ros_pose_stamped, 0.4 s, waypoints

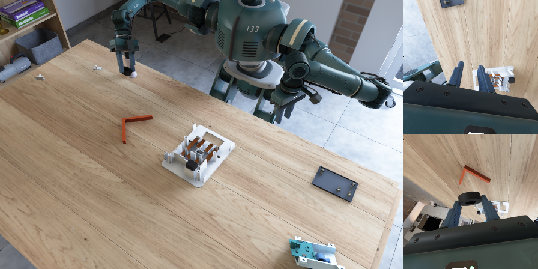R 381 -363 201, 46 43 -77, -89 19 -42, 45. L 331 310 266, 0 0 -100, 94 -35 0, 31. Base. Camera 1104 520 1027, -55 -38 -75, -57 82 0
right_pose: {position: {x: 0.3807, y: -0.3629, z: 0.2007}, orientation: {x: -0.635, y: 0.695, z: 0.004, w: 0.336}}
right_gripper: {position: 0.0453}
left_pose: {position: {x: 0.3307, y: 0.3099, z: 0.2665}, orientation: {x: -0.822, y: -0.570, z: 0.000, w: 0.001}}
left_gripper: {position: 0.0314}
base: {forward: 0.0000, left: 0.0000, turn_left: 0.000}

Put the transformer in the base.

right_pose: {position: {x: 0.3971, y: -0.2504, z: 0.1770}, orientation: {x: -0.781, y: 0.545, z: -0.112, w: 0.284}}
right_gripper: {position: 0.0354}
left_pose: {position: {x: 0.3309, y: 0.3100, z: 0.2666}, orientation: {x: -0.822, y: -0.570, z: 0.000, w: 0.001}}
base: {forward: 0.0000, left: 0.0001, turn_left: 0.000}
